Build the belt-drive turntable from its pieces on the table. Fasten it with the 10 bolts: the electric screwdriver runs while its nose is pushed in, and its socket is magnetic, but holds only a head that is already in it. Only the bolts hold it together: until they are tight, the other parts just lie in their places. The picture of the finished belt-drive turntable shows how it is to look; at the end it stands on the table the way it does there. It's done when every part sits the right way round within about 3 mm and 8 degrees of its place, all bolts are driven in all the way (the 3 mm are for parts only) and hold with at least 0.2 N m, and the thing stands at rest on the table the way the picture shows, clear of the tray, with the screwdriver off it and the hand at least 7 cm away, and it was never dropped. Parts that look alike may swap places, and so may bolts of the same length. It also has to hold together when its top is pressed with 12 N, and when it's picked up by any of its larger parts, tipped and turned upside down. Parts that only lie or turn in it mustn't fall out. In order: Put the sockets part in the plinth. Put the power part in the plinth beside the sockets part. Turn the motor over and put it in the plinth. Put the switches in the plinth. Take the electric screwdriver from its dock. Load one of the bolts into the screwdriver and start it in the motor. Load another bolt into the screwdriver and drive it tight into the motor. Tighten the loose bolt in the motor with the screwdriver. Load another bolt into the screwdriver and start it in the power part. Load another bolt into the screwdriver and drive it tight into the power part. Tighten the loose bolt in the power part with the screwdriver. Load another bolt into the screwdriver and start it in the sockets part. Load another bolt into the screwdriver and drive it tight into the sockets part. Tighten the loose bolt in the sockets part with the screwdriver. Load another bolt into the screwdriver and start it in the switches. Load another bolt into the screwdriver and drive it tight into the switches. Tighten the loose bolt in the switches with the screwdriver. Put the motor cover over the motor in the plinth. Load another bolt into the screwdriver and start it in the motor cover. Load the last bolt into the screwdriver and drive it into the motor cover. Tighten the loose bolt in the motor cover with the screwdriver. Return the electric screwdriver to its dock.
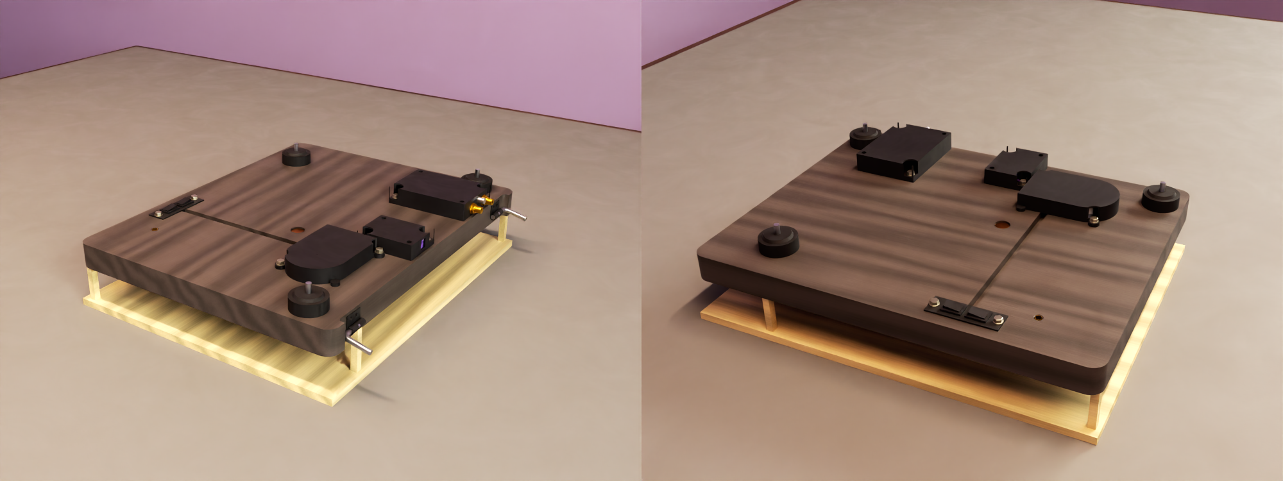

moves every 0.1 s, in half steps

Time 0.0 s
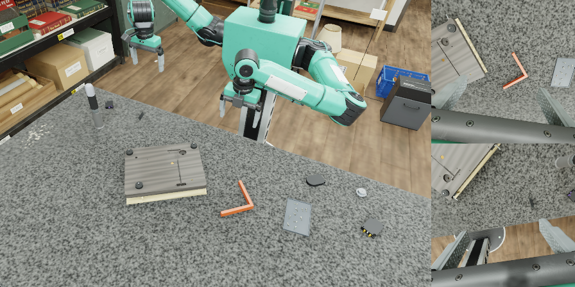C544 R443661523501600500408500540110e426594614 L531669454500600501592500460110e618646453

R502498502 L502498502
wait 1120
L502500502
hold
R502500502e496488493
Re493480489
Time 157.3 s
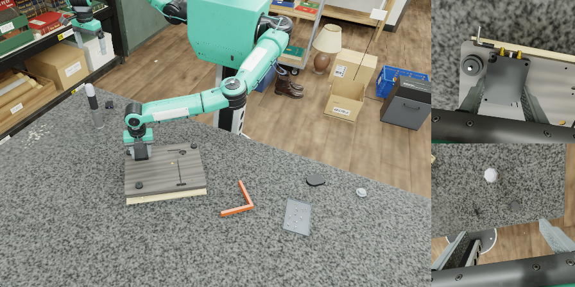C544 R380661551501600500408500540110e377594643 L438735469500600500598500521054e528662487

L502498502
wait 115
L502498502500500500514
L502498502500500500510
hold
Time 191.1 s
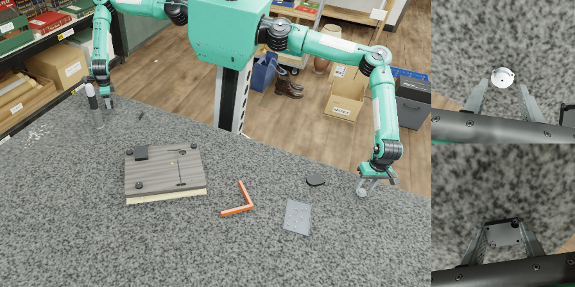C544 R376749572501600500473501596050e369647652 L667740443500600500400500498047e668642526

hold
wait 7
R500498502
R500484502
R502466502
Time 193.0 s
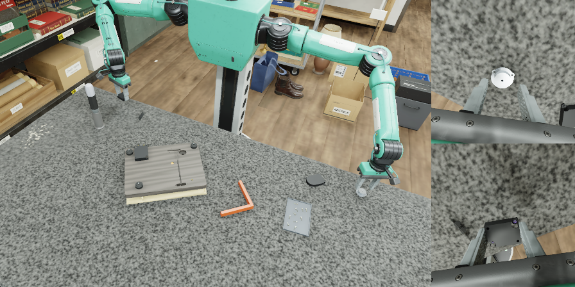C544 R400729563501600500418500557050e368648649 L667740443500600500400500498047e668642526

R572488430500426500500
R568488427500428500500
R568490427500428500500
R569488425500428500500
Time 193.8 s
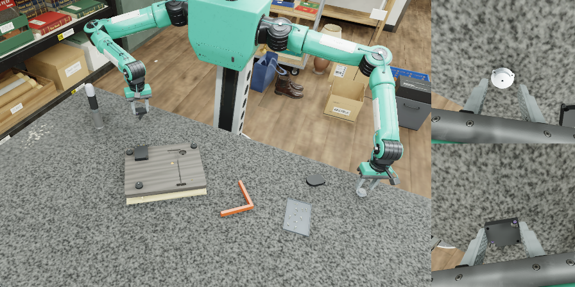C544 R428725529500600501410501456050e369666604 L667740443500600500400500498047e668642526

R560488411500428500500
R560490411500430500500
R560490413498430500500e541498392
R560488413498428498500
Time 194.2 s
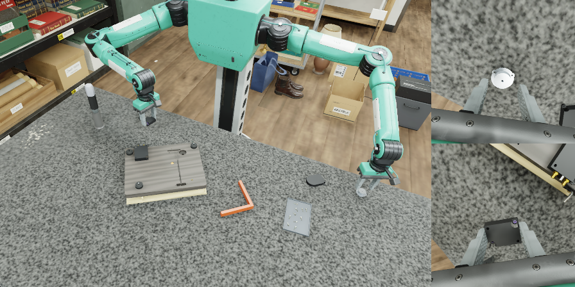C544 R439723512500600501439501421050e377668580 L667740443500600500400500498047e668642526

R558486413498428498500
R559488415498430500500
R560492413498430500500
R558496413498430500500
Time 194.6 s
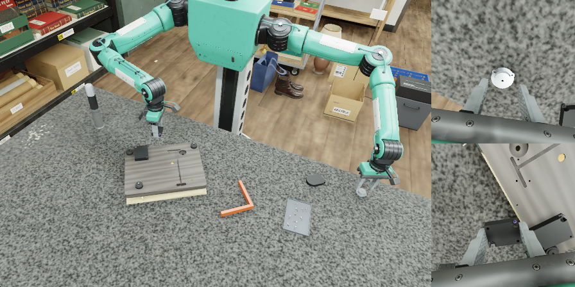C544 R454721490500600501493501400050e388666560 L667740443500600500400500498047e668642526

R548512430498442500500
R534530451498460498500
R517538474498478498500
R506534490498490500500
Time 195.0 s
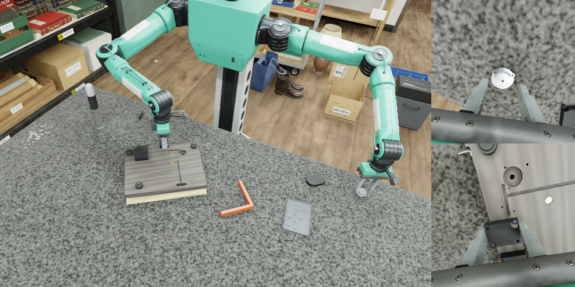C544 R460727481500600501519501402050e398667550 L667740443500600500400500498047e669642526

R500524500
R500518502
R500512502
R500508502
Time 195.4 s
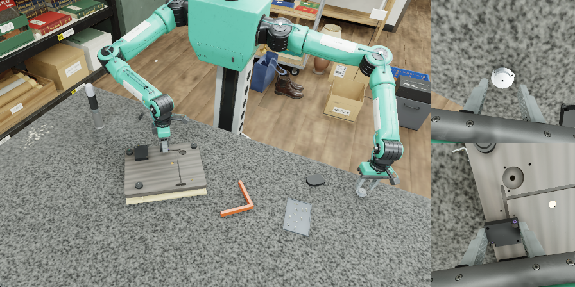C544 R461731481500600500520500402050e399669550 L667740443500600500400500498047e669642526

hold
hold
R498498502
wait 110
R500500502502498500500
R502504502
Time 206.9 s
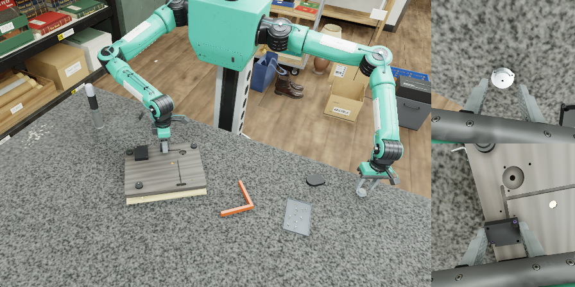C544 R460731481500600500520500402050e399670550 L667740443500600500400500498047e669642526

R502506502502498500500
R500508502e505498495
R498506502
R498506502
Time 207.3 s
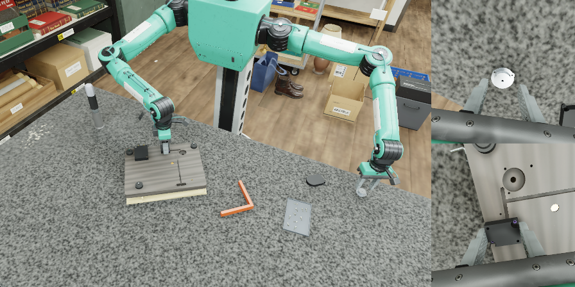C544 R461733480500600502521502402050e400670550 L667740443500600500400500498047e669642526

R498506502
R500506502
hold
hold
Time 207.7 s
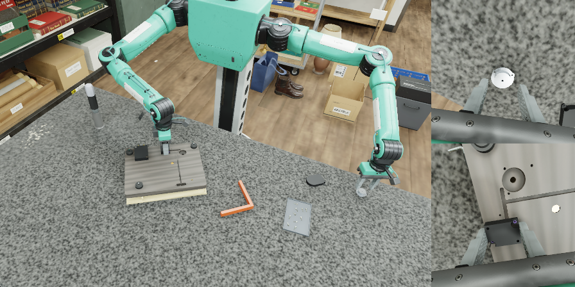C544 R461734480500600501521501402050e400670550 L667740443500600500400500498047e669642526

R498498502
hold
hold
hold
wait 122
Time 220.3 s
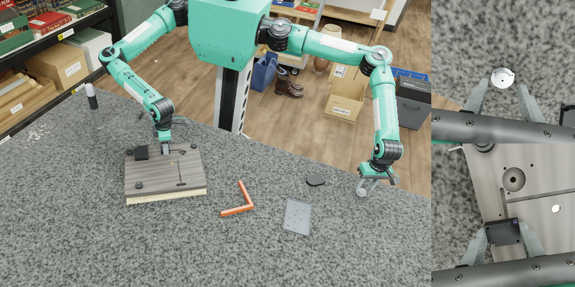C544 R461734480500600502521502402050e400670550 L667740443500600500400500498047e669642526

L498500502500500500503
L498508502
L500518502500502500489
L500524502
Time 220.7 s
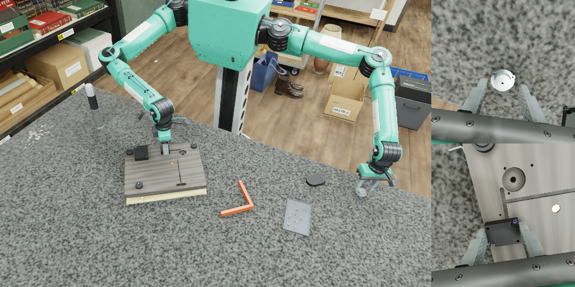C544 R461734480500600502521502402050e400670550 L667743443500600500400500499040e668643525

L498524502
L499516504
L499508504
L498502502
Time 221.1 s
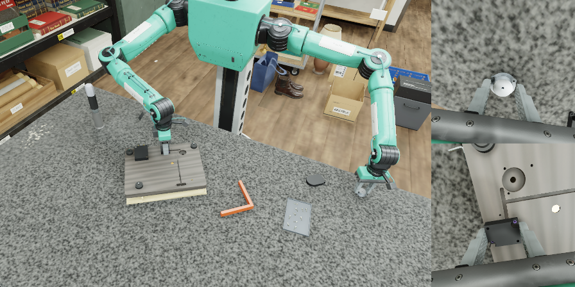C544 R461734480500600502521502402050e400670550 L667746444500600500400500499039e667644524

hold
hold
L498496502500500500484
hold
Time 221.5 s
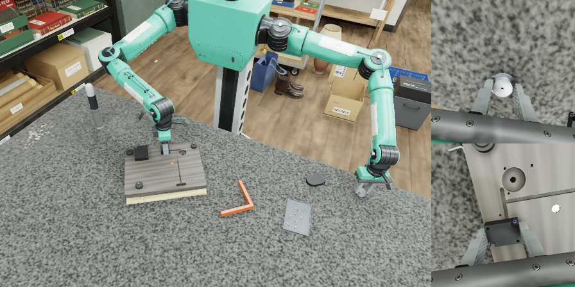C544 R461734480500600502521502402050e400670550 L667746444500600500400500499029e667644524

hold
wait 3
L500496502498500500490
hold
hold
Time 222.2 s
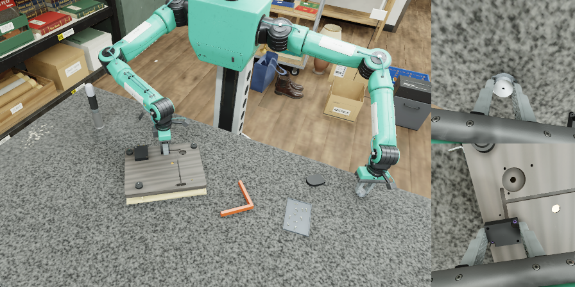C544 R461734480500600502521502402050e400670550 L667746444499600500400499499029e667644524

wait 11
R499498504500500500514
R499498504500500500509
hold
hold
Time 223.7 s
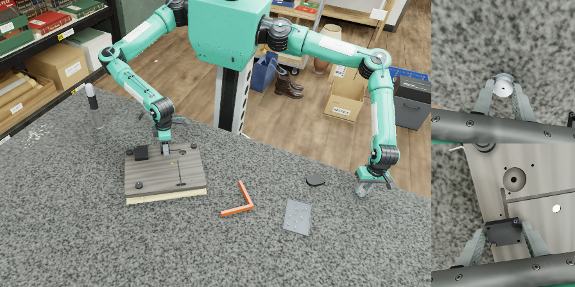C544 R461734480500600502521502402059e400670550 L667746444499600500400499499029e667644524

hold
L498482502
R500496502 L498464502
R500482502 L491438504502496502500
R501464504500500498503 L476418510503490505500
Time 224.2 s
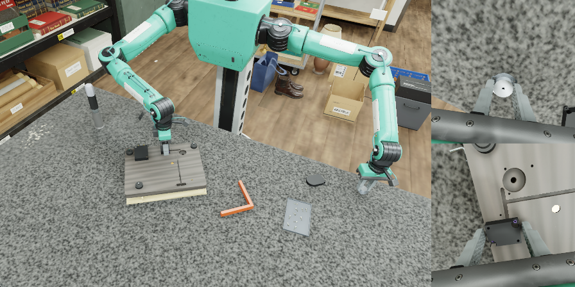C544 R461733480500600502521502402059e400670550 L666740444499600500400499498029e669642526

R506444507496510491500 L441424520507480515500
R511432512494524483495 L411446533514470524500
R522438516491540471500 L390468537519464529500
R531454520491552461500 L383476537521462530500
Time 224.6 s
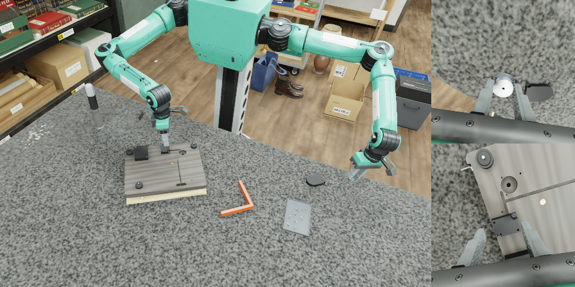C544 R464720482511599497505496400057e395668554 L650728449484599507404486478029e670639531

R538466522493556452500 L380480540523462530500
R538468524497556449496 L380476540525464527500
R536468525503556448500e476540557 L382478539529464526500
R536468523506554447500 L381480537530464526500
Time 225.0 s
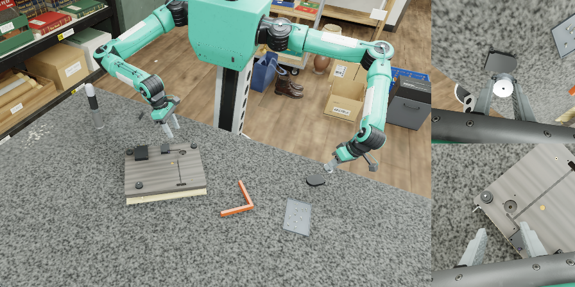C544 R471714487541590484463500407053e389676566 L625724456462591516417475450029e670639530

R535468521510550444500 L381480537532466525500
R536466523513546442496 L383476537534466525500
R534466523517544441500 L385476536536468525500
R536466523521542440500 L385478536538470524500
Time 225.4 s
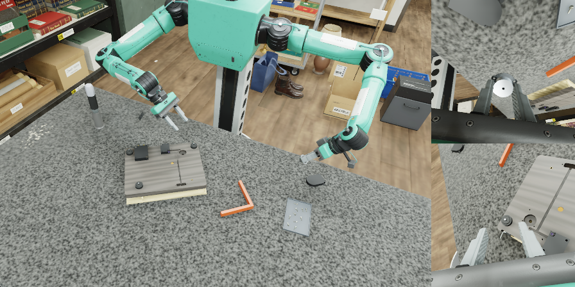C544 R478708490563573474440524423049e386686578 L604720462445580524434476429029e669641527

R536464523523538437500 L387478536540472522500
R534462523525532437497 L388476538540472522500
R530466522524526443500 L388476538541474519500
R525472519522520452500e510534535 L385476534543476519500
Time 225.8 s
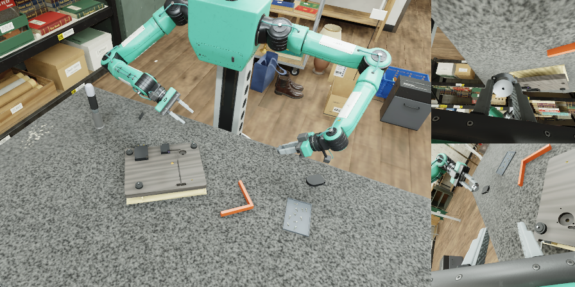C544 R486700495583543464444566450046e388696589 L578715470426559532455492411029e667644523

R518478514516512463500 L384478532545478518500e474524459
R511484512512508473500 L387480534546480520500
R508488508506504482500 L387476536547484518500
R506494507504502489503 L386476540549486518500
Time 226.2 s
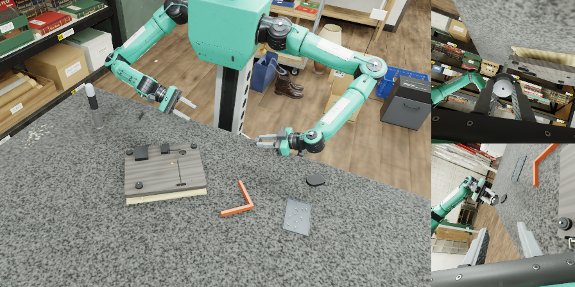C544 R489697497588530462456581461046e389700593 L557711476416540536467514407029e661650515

R503494505503502493500 L386474538547488518500e461538454
R501496506503502495496 L388476538549490518500
R501496504 L389474535549492516500
R500496502500500498500 L388472538549494516500
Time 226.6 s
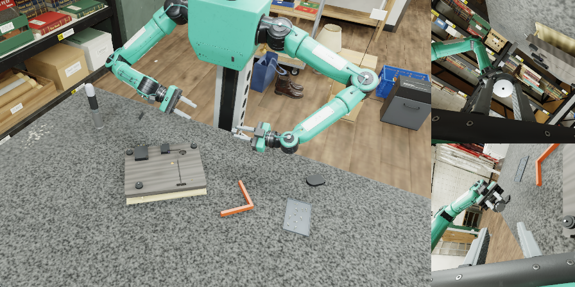C544 R490696498588526461459584463044e390701594 L531706484409513540470546416029e653658506

L390470537549498518500
L391470537549500518500
L399472533547502516500e430560461
L408476529544504513500
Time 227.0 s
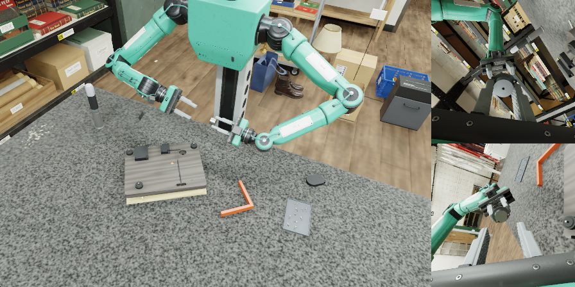C544 R490696498589526461460584463044e390701594 L508700491409487540463568437029e640671497

L427484523533504511500
L449490520523502509500
L474494512513500505500
L491496506504500501500
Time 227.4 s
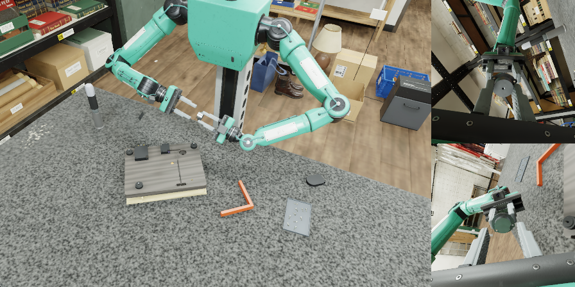C544 R490696498589526461460584463044e390701594 L497697494411474538457576451029e631679494

hold
hold
hold
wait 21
R508502500500498500500
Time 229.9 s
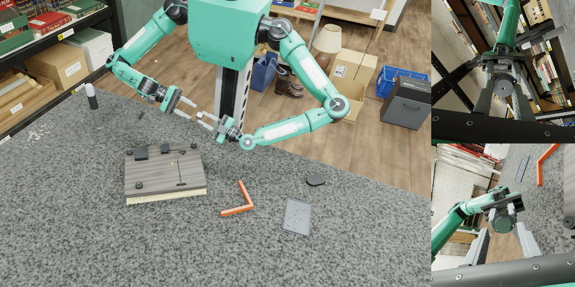C544 R490696498589526461460584463044e390701594 L497698494411475538458576451029e631679494

R518506498502498500495
R523506495
R525504492
R520504496
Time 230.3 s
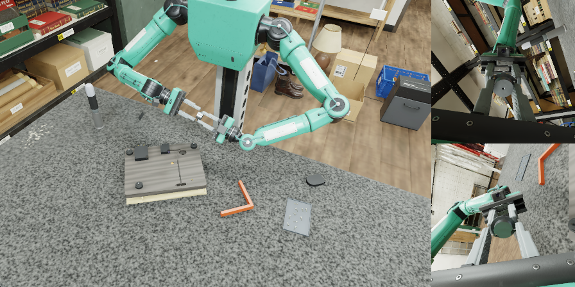C544 R494697496589526462460584463039e392703591 L497698494411475538458576451029e631679494

R514504497
hold
hold
R500498502500498500484
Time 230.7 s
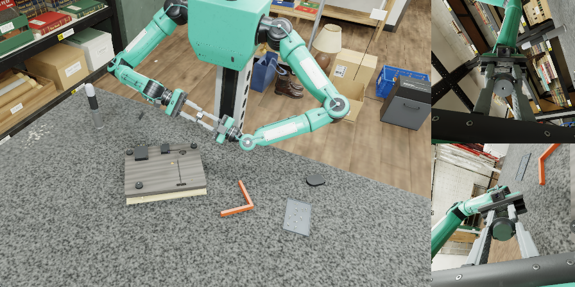C544 R496698496589526462460584464039e393703590 L497698494411475538458576451029e631679494

hold
hold
hold
hold
hold
R498498502498500500490
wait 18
L500498502500500500515
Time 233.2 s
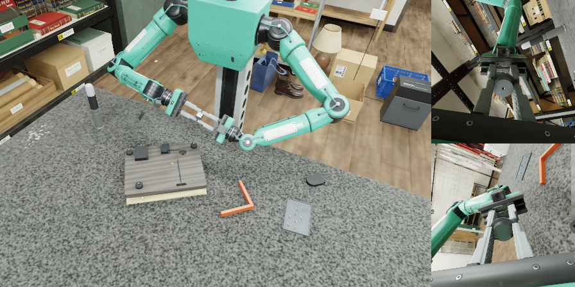C544 R496698496589526463460584463029e393703589 L496698494411475538458576451029e631679494

L500498502500500500513
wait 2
L500498502
hold
L504498501
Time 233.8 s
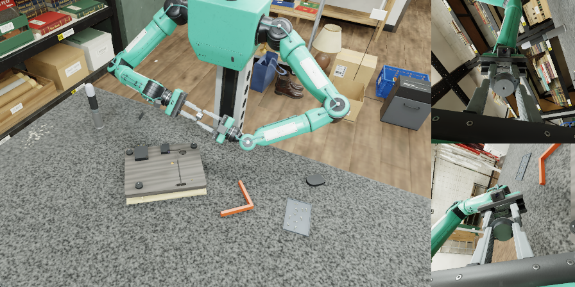C544 R496698496589526463460584463029e393703589 L497697494411475538458576451042e631679494

L517504494
L538508485
L561512472
R500498502502500502500 L582512463
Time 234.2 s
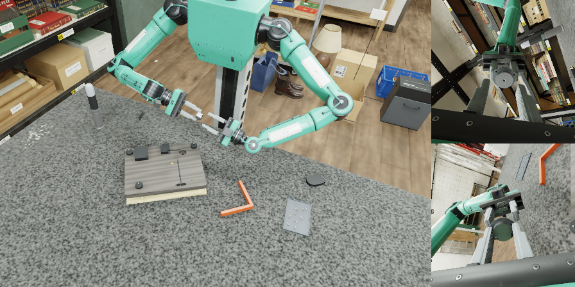C544 R496698496589526463460584463029e393703589 L504699491411475538458576451042e635676496

R497506497506502509500 L595508458
R493514489509502523500 L603502458
R487526480517500539500 L607498457
R480536474524500552500 L607498457
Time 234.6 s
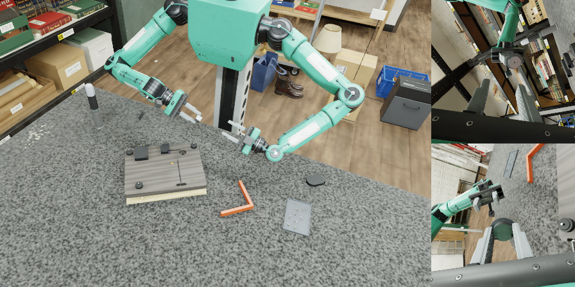C544 R494702493584542465447579469029e391697583 L525700482411475538458576451042e645669502

R473540469528502561500 L605500456
R470540466530502567500 L602500454
R468538466530502569500 L597498457
R468540466530502567500 L588496462e514480507
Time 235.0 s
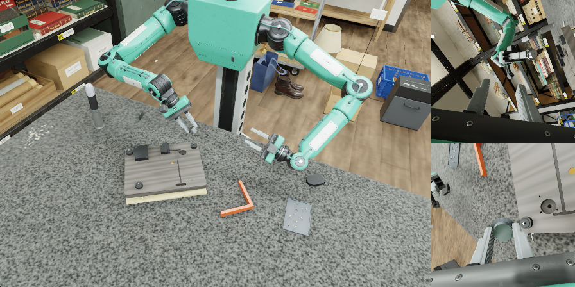C544 R489710486554581478416552484029e394682563 L547701472411475538458576451042e652664507

R466544469530502567500 L568496472
R467546473529502565500e567436405 L544496484
R470548478523502556500 L520498496
R476550485518502541500
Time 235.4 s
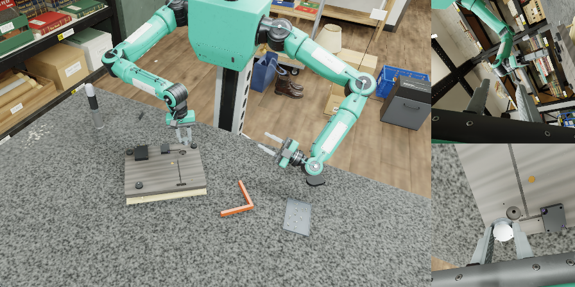C544 R482720479512599495401512492029e406669544 L558700468411475538458576451042e654661508

R484544493510502524500
R491534498505500511500
R496522501501500504500
R498516502
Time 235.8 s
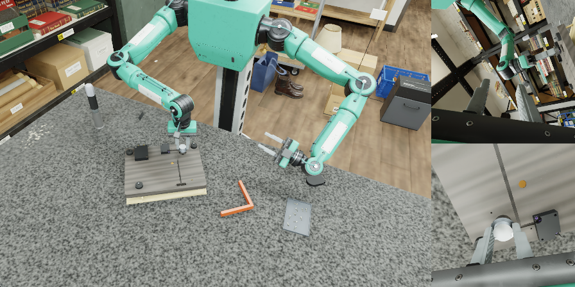C544 R480728478500600500400500493029e411670541 L558700468411475538458576451042e654661508

R500510502 L500498502
R498506502
hold
hold
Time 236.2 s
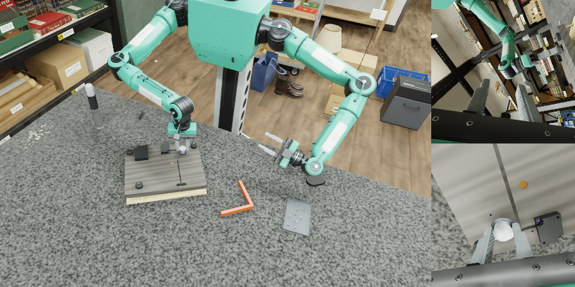C544 R480730478500600500400500493029e411671541 L558700468411475538458576451042e654661508

hold
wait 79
R500498502500500502500
R500498502500500508500
R498498502499500515500
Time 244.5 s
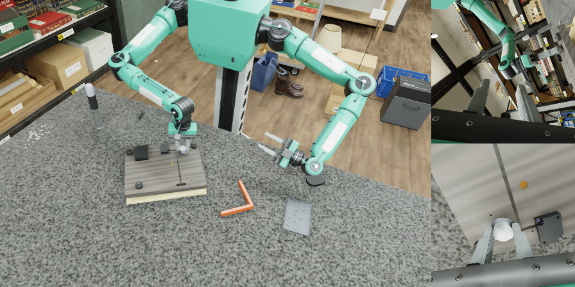C544 R480730478498600500400498493029e412671540 L558700468411475538458576451042e654661508

R497498505500502518500
R499500504501502514500
R501502504500500508500
R498502502
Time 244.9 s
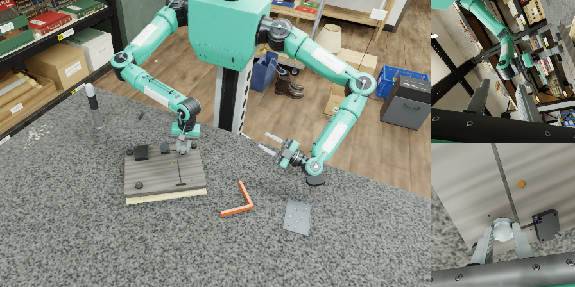C544 R480731478488599501401488494029e415669538 L558700468411475538458576451042e654661508

R498502502500500500500
R498502502
R502502502
R505500503
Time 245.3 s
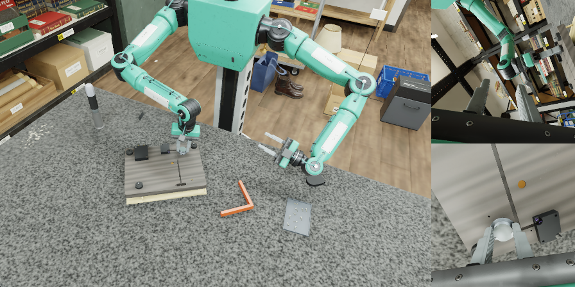C544 R480731478488599501401488494029e416670538 L558700468411475538458576451042e654661508

R503500503499500496500
R501500504501500494500
R500500502502500489500
R500500502501500487500
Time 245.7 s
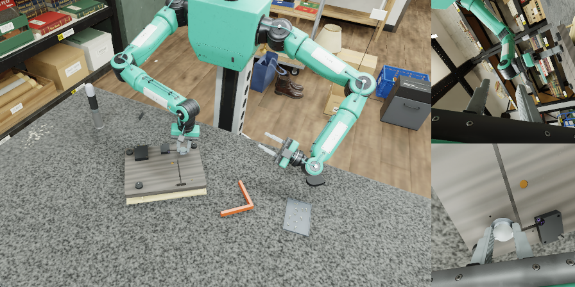C544 R480732478492600501401492494029e415671539 L558700468411475538458576451042e654661508

R500502502499500488500
R498502502500500490500
R498504502500500492500
R498504502
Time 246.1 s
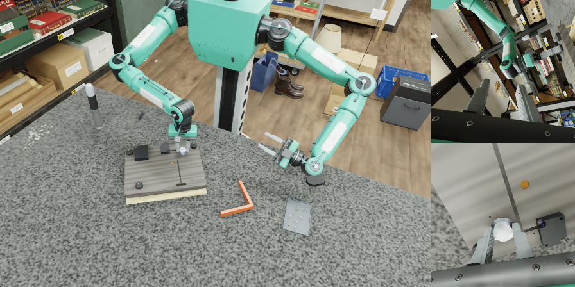C544 R480733478499600502400499494029e413673541 L558700468411475538458576451042e654661508

R498506502
R498504502
R498504502
hold
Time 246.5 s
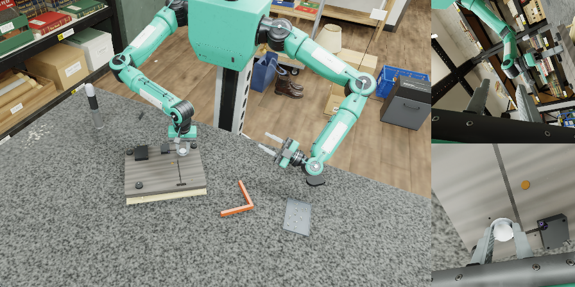C544 R480734478500600502400500494029e413673541 L558700468411475538458576451042e654661508

hold
hold
hold
hold
hold
hold
R498502502
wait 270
R498502502500500500514
R498502502500500500510
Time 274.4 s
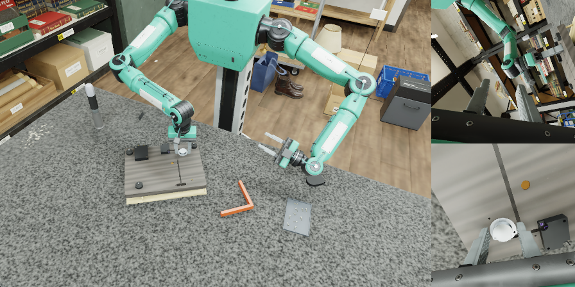C544 R480734478500600502400500494043e413674541 L558700468411475538458576451042e654661508

hold
hold
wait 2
R500494502
R500478502e499484494
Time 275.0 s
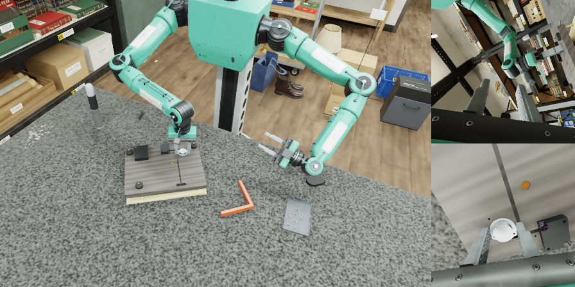C544 R480734478500600502400500494041e413674541 L558700468411475538458576451042e654661508

R497458505
R486436509500502500500
R469424517500506500500 L495498505502502500500
R443428529500510500500 L484502512505502495500
